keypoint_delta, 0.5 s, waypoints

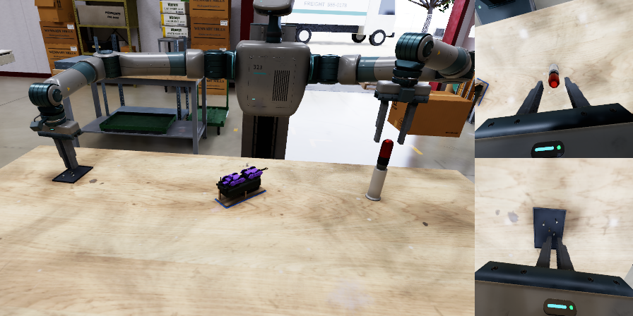R -571 498 936, 3 99 13, -98 0 21, 13. L 466 319 824, 1 100 0, 99 -1 -14, 57. Base. Camera 527, 2 44 90, 100 -4 0

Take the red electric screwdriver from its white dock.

R500500500 L503566502493500499502499498 B500500500
